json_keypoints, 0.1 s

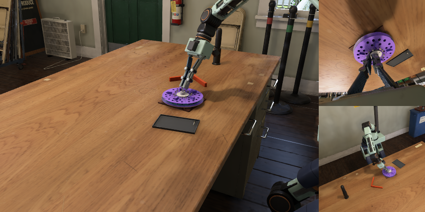R 591 -136 68, 17 47 -86, -90 43 6, 6. Base. Camera 156 946 509, 41 -81 -42, -89 -46 1
{"arm": {"points": [570.8, -192.9, 171.8, 602.7, -141.5, 67.3, 579.3, -130.4, 68.8]}, "base": [0.0, 0.0, 0.000]}

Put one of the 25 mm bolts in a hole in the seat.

{"arm": {"points": [570.6, -193.2, 171.1, 601.5, -141.3, 66.7, 580.2, -131.2, 68.0]}, "base": [0.0, 0.2, 0.000]}
